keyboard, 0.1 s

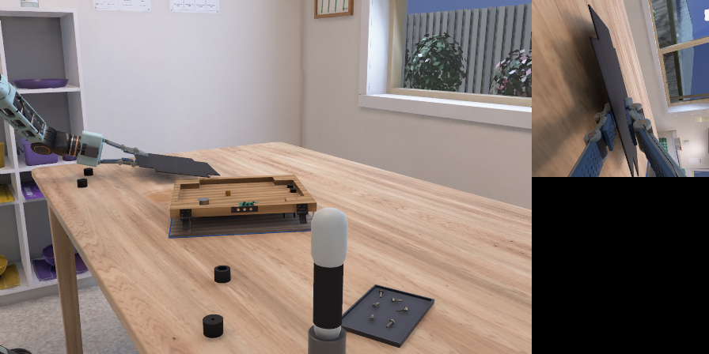R -395 322 1593, 92 26 30, 25 -96 9, 16. Base. Camera 375, 0 24 97, 100 1 0

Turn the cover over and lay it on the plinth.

> d1 r2 x16
